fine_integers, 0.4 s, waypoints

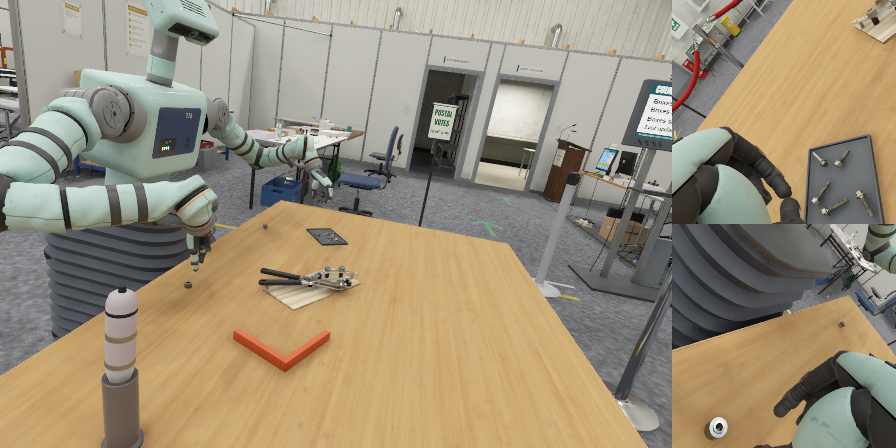R 318 -225 66, 0 0 -100, -23 97 0, 16, tips 13 19 104, 13 59 105, 5 37 62. L 463 300 113, 0 0 -100, -97 25 0, 0, tips 15 -32 90, 15 -47 91, 6 -37 62. Base. Camera 739 -945 449, -16 94 -30, 97 21 14
31786,-22469,6589,3647,-31201,-41,1605,1268,1918,10439,1324,5914,10529,526,3652,6237,46282,29978,11292,19208,-24837,-5,0,1496,-3170,9033,1545,-4720,9143,560,-3685,6215,0,0,0

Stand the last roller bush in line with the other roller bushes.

30282,-22785,4573,4195,-35459,-932,1583,1276,1958,10458,1317,5937,10532,522,3655,6287,46278,29978,11282,19204,-24833,-9,0,1474,-3134,9092,1551,-4718,9147,557,-3689,6228,2,23,1
